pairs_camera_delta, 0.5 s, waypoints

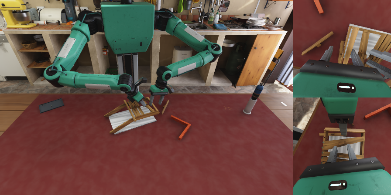R -28 33 948, 39 52 76, 61 48 -63, 32. L 57 35 998, -21 84 50, -88 6 -47, 60. Base. Camera 700, 1 -80 -60

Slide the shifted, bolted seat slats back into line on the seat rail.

R: position x=+1 y=-3 z=-5 rotation rx=+4.1 ry=+0.7 rz=-5.7 | L: position x=-1 y=-21 z=-18 rotation rx=-8.7 ry=+9.4 rz=+11.8 grip=-19 | base forward=+0 left=+0 turn_left=+0.0
